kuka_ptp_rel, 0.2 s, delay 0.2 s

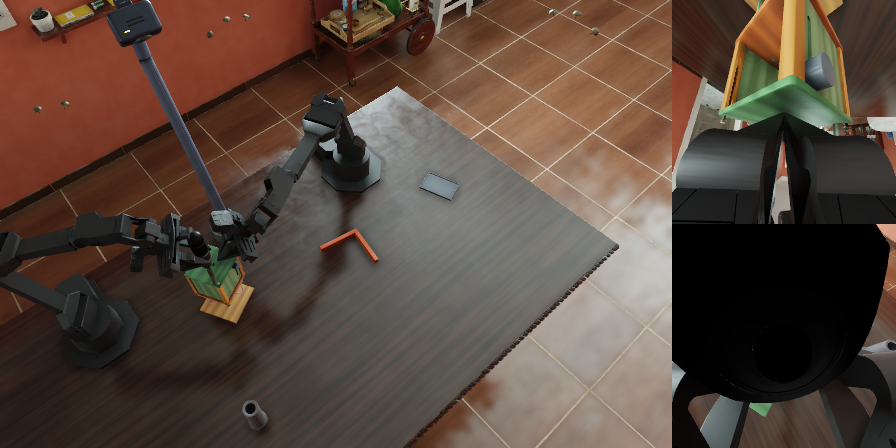R joints 55 -20 98 4 61 -7, 267 -150 341, 32 57 -75, 87 -48 0, 36. L joints 66 23 73 41 49 123, 212 -108 218, -21 -74 -64, 96 -26 -1, 0. Camera 941 -272 1317, -46 34 -82, 63 77 -3

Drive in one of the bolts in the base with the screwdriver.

R: GRIP(31.4)
